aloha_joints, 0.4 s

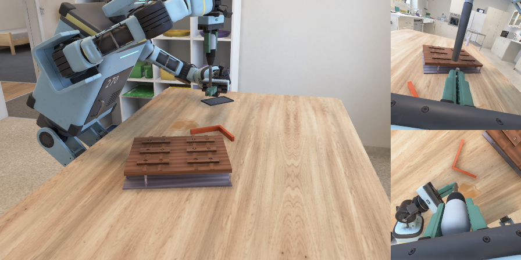R joints 145 3 -84 70 -70 105 -89, 503 30 1089, 0 0 -100, -34 -94 0, 36. L joints 75 39 -51 99 -46 52 -75, 494 41 909, -8 -99 -7, -100 8 0, 2. Torso joints 343. Base. Camera 779 -1251 1286, -24 89 -38, 97 25 -1
[1.310, 0.687, -0.890, 1.726, -0.805, 0.904, -1.304, 0.02, 2.531, 0.051, -1.463, 1.222, -1.218, 1.824, -1.556, 0.33, 0.343, 0.000, 0.000, 0.000]

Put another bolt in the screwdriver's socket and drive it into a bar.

[1.309, 0.687, -0.890, 1.727, -0.805, 0.904, -1.304, 0.05, 2.523, 0.060, -1.462, 1.271, -1.215, 1.809, -1.519, 0.01, 0.343, 0.000, 0.000, 0.000]
